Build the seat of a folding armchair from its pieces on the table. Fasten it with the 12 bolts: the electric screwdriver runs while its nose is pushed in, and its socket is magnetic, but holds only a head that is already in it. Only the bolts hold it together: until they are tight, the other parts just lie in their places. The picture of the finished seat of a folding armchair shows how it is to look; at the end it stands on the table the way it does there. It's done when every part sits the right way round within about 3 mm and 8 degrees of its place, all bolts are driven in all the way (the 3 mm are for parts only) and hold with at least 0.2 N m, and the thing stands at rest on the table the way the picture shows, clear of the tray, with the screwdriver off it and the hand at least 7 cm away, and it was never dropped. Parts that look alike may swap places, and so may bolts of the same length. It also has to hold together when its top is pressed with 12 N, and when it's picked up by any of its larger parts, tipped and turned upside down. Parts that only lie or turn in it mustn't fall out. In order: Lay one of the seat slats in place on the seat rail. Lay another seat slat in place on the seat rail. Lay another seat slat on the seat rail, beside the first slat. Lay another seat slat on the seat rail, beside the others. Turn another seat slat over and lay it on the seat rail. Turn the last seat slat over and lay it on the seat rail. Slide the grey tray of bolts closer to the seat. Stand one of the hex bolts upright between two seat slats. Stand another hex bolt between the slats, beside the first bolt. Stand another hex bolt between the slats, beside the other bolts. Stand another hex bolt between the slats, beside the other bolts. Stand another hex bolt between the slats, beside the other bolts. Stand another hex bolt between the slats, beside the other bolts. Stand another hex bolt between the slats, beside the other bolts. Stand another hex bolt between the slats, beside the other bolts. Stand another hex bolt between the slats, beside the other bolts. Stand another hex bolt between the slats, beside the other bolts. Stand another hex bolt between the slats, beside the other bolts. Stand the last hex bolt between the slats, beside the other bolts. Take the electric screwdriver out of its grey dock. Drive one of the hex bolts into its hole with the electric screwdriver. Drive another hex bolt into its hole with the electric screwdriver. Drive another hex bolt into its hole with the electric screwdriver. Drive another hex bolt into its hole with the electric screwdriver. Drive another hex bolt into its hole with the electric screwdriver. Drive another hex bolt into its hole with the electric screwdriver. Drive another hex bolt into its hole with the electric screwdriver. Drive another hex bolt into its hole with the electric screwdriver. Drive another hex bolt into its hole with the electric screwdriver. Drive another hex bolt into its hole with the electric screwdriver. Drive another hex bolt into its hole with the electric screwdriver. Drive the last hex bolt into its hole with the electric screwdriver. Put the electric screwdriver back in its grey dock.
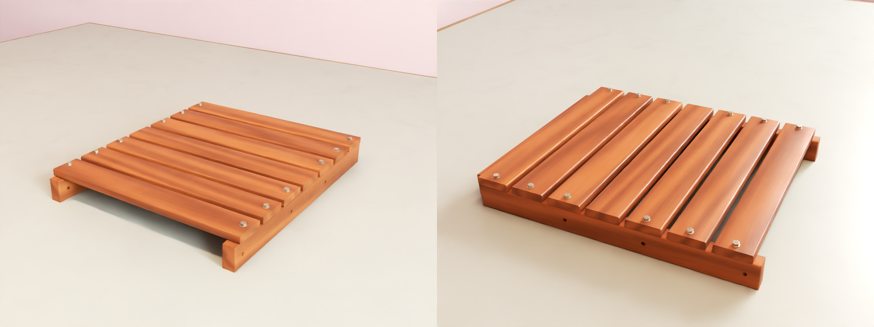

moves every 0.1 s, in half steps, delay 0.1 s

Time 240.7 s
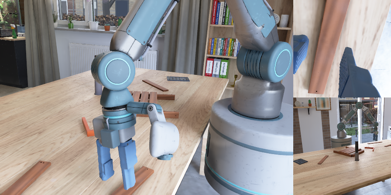C518 R491591364513599491583484447050e534455404

R502512501
R502506501
hold
hold
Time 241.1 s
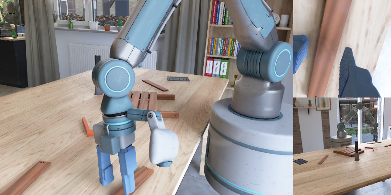C518 R491593364513599491583484447050e533456403

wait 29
R502498501500500500492
R501502502
R501506504500498500500
R503506503
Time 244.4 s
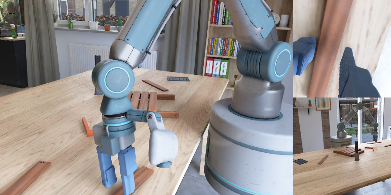C518 R491594364513599491583484447041e532457403

R504504501
R504506501
R501506502
R501506504
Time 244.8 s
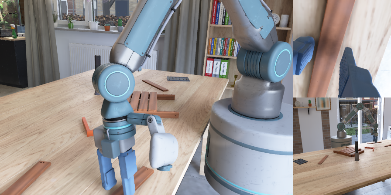C518 R491596364513599491584484448042e532458402

R501506502
R501506502
R502508501
R502508501
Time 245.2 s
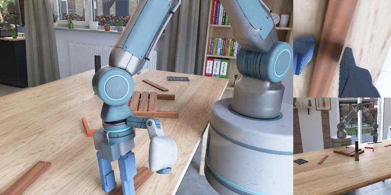C518 R491598364513599491584484447042e531459402

R502508501
R502508501
R502496501
R504496501
